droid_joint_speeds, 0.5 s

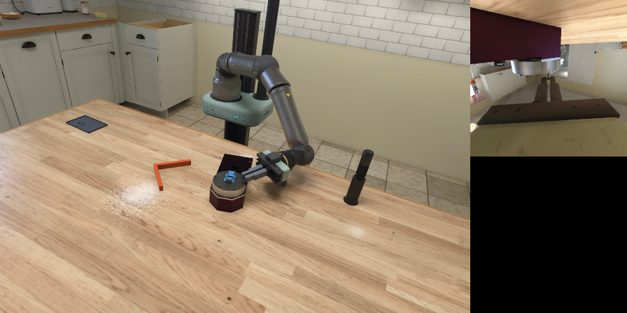R joints -50 71 2 58 -94 81 -56, 658 415 98, 86 -50 -9, 49 87 -7, 6. Torso joints 433. Base. Camera 1330 682 617, -77 -36 -53, -47 88 8

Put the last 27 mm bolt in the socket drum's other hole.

[0.00, 0.00, 0.00, 0.00, 0.00, 0.00, 0.00, 0.81, 0.000, 0.000, 0.000, 0.000]
